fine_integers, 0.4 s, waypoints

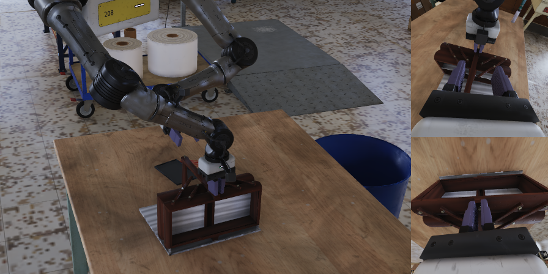R 529 -60 185, 0 1 -100, -27 -96 -1, 10. L 372 -15 277, 90 -26 -36, -28 -96 0, 54. Base. Camera 1549 -1257 1174, -59 66 -46, 74 67 2
52917,-5972,18481,-31045,4320,-5,986,37204,-1477,27674,24470,-3455,16764,5402,0,0,0

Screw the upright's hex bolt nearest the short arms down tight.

52904,-5986,18530,-29507,-10617,14,0,37215,-1481,27683,24470,-3456,16765,5402,-8,-7,-3
